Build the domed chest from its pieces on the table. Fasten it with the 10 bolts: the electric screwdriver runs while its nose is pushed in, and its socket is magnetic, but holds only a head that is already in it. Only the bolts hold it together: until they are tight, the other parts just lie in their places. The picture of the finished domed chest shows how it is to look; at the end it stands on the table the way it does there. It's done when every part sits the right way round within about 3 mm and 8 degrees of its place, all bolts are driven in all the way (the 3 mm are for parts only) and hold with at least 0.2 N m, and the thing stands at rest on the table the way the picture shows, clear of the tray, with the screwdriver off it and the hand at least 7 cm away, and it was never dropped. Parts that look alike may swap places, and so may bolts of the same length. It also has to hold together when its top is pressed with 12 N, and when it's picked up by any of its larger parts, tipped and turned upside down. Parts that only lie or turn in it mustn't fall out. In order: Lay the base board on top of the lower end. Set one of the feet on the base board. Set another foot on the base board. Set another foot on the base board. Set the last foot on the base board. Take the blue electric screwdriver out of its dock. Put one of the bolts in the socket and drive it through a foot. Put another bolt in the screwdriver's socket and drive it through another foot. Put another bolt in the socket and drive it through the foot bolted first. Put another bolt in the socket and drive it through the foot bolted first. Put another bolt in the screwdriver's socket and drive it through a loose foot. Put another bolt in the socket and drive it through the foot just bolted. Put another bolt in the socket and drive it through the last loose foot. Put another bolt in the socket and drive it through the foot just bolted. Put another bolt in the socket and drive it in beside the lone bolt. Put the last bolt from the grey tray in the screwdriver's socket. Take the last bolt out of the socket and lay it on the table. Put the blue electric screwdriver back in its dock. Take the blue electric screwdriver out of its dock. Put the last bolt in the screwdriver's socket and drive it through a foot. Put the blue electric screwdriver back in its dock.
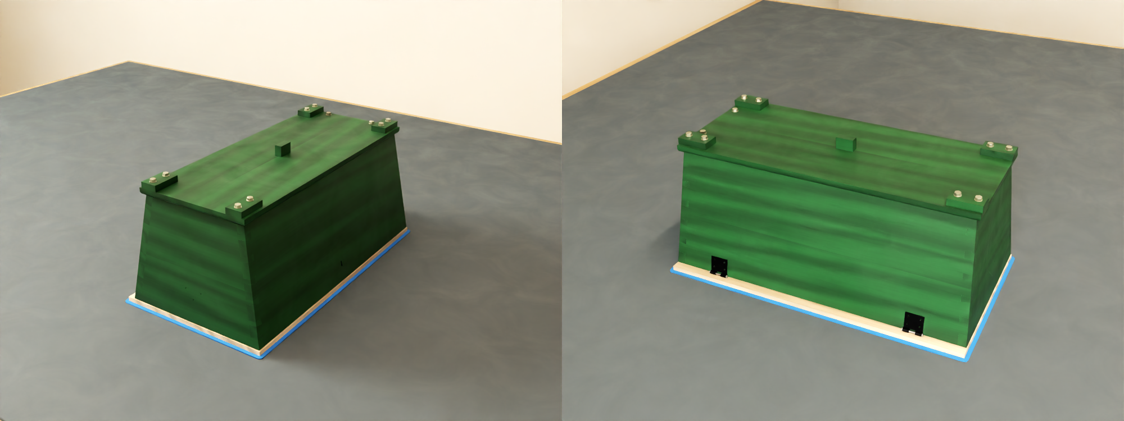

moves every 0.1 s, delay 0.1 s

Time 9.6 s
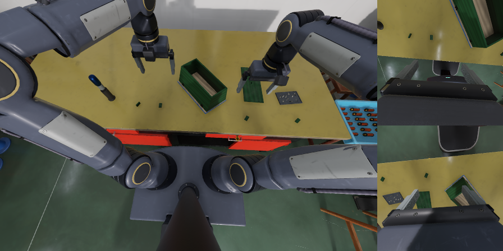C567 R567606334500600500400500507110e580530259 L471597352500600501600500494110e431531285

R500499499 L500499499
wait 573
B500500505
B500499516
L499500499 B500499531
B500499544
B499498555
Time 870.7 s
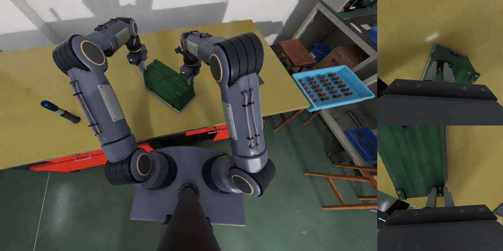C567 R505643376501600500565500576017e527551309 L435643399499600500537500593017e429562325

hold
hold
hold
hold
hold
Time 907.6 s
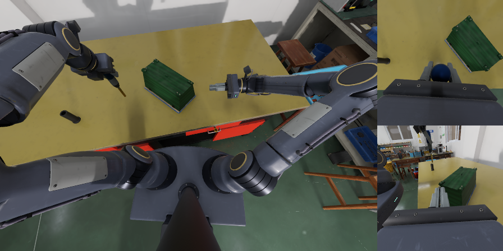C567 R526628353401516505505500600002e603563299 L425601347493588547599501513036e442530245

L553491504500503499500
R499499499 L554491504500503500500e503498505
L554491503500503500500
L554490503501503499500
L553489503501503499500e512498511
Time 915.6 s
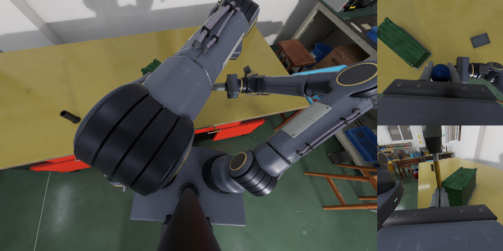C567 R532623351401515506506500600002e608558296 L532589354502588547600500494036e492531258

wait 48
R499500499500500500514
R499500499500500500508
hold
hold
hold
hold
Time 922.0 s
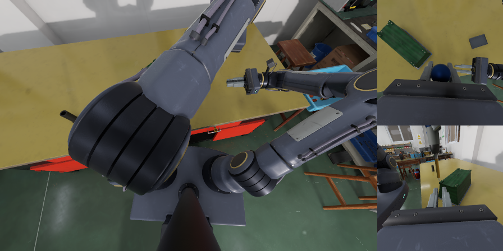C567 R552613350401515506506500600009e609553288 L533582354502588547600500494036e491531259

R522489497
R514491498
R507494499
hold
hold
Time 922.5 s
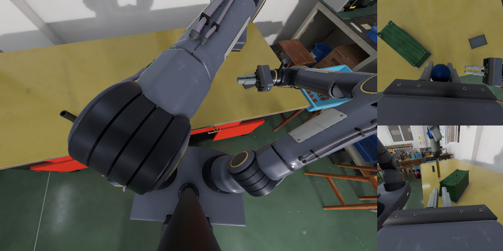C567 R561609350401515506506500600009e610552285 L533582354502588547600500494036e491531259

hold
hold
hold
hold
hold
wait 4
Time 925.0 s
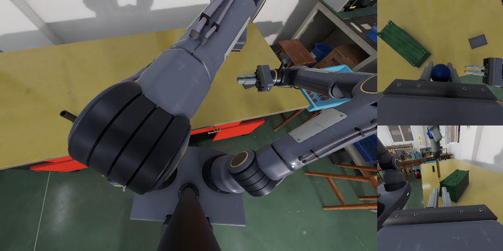C567 R561609350401515506506500600009e610552285 L533582354502588547600501494036e491531259

hold
hold
hold
hold
hold
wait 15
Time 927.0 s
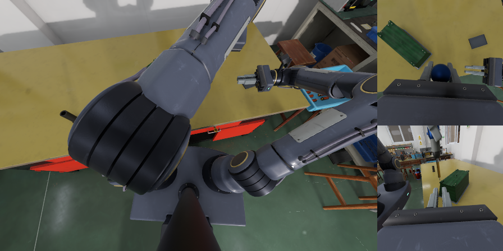C567 R561609350401515506506500600009e610552285 L533582354502588547600501494036e491531259

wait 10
L496498499
L491498498
L484499498e488495498
L477498497
L470498496
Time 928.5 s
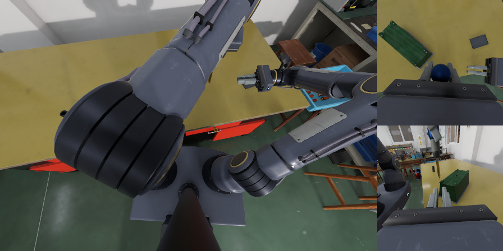C567 R561609350401515506506500600009e610552285 L529582354502588547600501494036e488530258

L466499496
L466499497
L465500497e474493496
L465500497
L464500497
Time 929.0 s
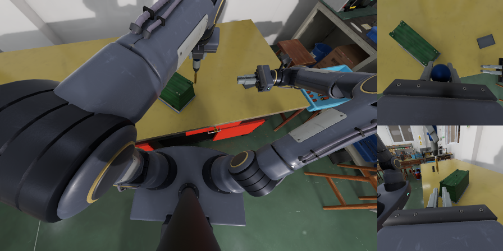C567 R561609350401515506506500600009e610552285 L512582353502588547600500494036e475526255

L466499496
L465499496
L465499496
L465499495e468499496
L465498495
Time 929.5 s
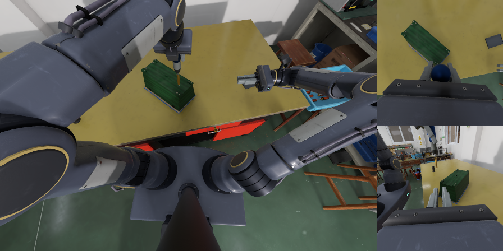C567 R561609350401515506506500600009e610552285 L493582352503588547600500494036e461523252

L464498496
L464498496
L465499496
L465500496
L465499496
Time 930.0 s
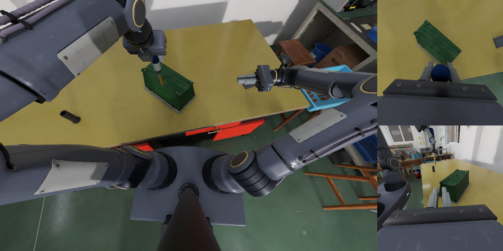C567 R561609350401515506506500600009e611552285 L474582350503588547600500494036e443524250

L464498495
L464499495
L465500496
L468500496
L473499496
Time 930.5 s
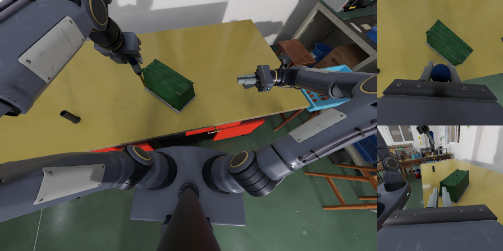C567 R561609350401515506506500600009e611552285 L455582349503588547600500494036e443525244

L482498497
L489498497
hold
hold
L500499499
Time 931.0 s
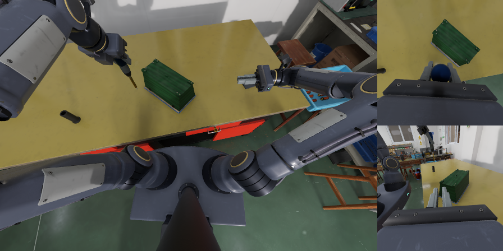C567 R561609350401515506506500600009e611552285 L447582348502588547600501494036e443526242

hold
hold
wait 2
L499498498
L499497498501500500500e497501498
L499496497501500499500e493502497
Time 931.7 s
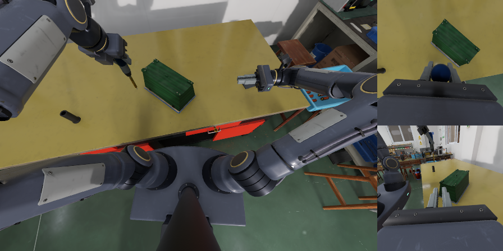C567 R561609350401515506506500600009e611552285 L447582348502588547600501494036e443526242

L498496497501500499500e490502497
L498495497e488502497
L499496497e486503498
L498497497501500499500e485504499
Le484504500
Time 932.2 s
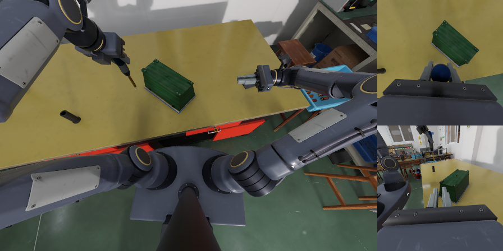C567 R561609350401515506506500600009e611552285 L446580347503587548600500494036e438527241

Le484504502
Le485504503
L500500500e486503505
L500501500499500500500e487503506
L500502500e489503507
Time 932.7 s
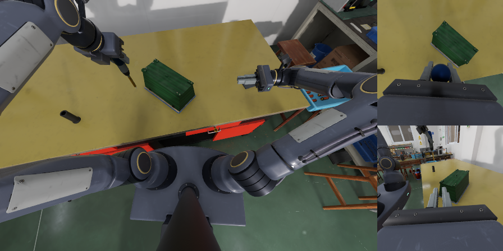C567 R561609350401515506506500600009e611552285 L446580347504587549600499494036e430529241

L501501501e491503506
L502501501500500501500
L501501501e494501506
L501501500499500501500
hold
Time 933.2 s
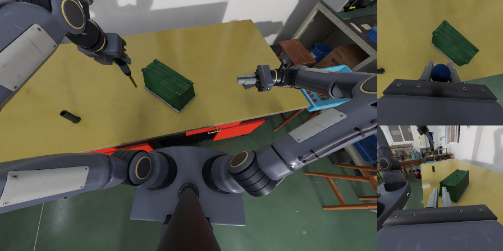C567 R561609350401515506506500600009e611552285 L447582348503588548600499494036e425530244

L500499499e497501502
hold
hold
hold
hold
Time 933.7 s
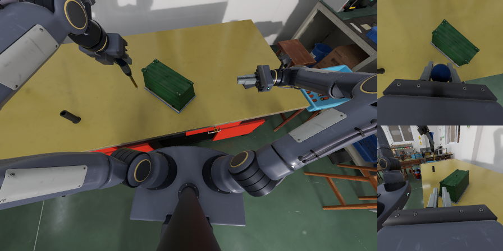C567 R561609350401515506506500600009e611552285 L447582348503588547600500494036e424530245

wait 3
L500499501
L500500504
L500501510
L501501516
L501501520
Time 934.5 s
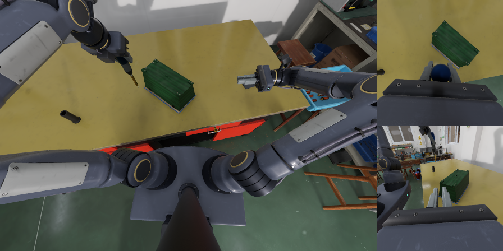C567 R561609350401515506506500600009e611552285 L447583352503588547600500494036e424530248

L501502523
L501503523
L500503523
L500502523
L500502524501500500500
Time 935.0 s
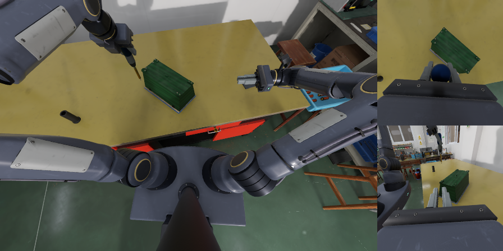C567 R558615349401515505505500600009e608558285 L444591363502588547600500495036e425534259

L501502524
L502502524
L502501523
L501501521
L500500516
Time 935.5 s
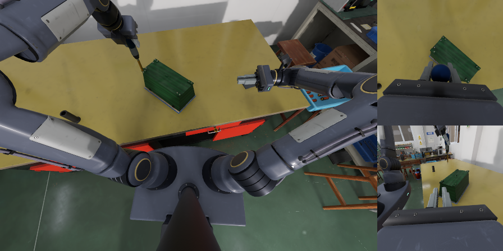C567 R558615349401515505505500600009e608558285 L445593377502588547600500495036e428535272

L500500510
L500499504
L499498501
hold
hold
hold
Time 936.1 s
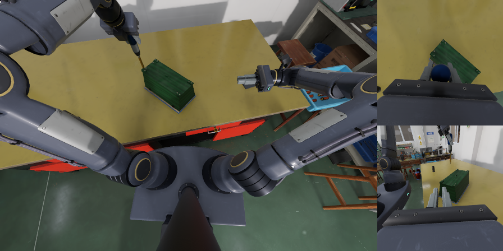C567 R558615349401515505505500600009e608558285 L445593381502588548600500495036e429536277

hold
hold
hold
hold
hold
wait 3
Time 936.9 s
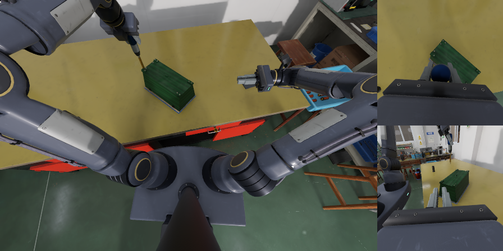C567 R558615349401515505505500600009e608558285 L445593381502588548600500495036e429536277

hold
hold
hold
hold
hold
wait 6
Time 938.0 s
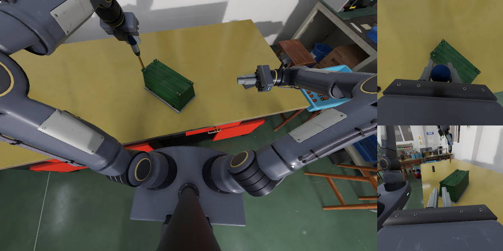C567 R558615349401515505505500600009e608558285 L445593381502588548600500495036e429536277

hold
hold
hold
hold
hold
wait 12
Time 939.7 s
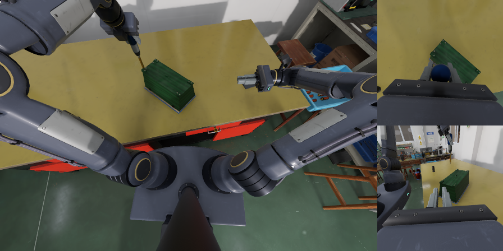C567 R558615349401515505505500600009e608558285 L445593381502588548600500495036e429536277

hold
hold
hold
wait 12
L499498500
L497499505500502500500
